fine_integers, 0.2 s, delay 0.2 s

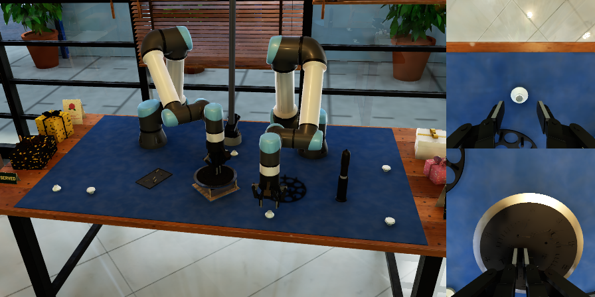R 424 12 857, -1 0 -100, 71 -70 -1, 7. L 602 256 827, -1 0 -100, 0 -100 0, 52. Camera 2000 385 1867, -85 -19 -49, -19 98 -4
42368,1154,85707,-28917,-12129,100,687,60249,25642,82740,31382,0,-198,5240

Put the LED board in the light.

42361,1147,85614,-28918,-12130,97,2104,60249,25652,82742,31399,-1,-204,5240
